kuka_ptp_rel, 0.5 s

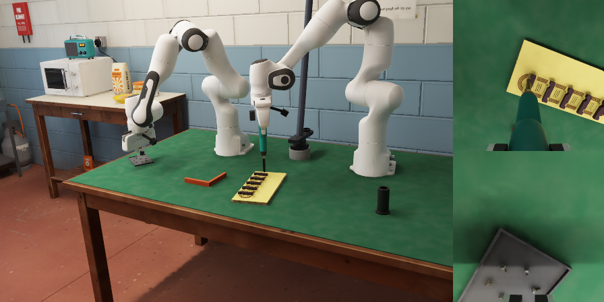R joints -1 24 -37 144 41 22 15, 373 -674 55, 0 1 -100, 100 0 0, 10. L joints 23 -7 34 144 5 41 -4, 308 -21 215, 0 0 -100, 83 55 1, 34. Camera 1935 899 729, -79 -54 -30, -54 84 -7

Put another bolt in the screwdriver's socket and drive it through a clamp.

R: PTP_REL {A1 -4.65, A2 4.28, A3 4.73, A4 -2.71, A5 4.85, A6 -1.32, A7 -4.29}
L: GRIP(1.1)
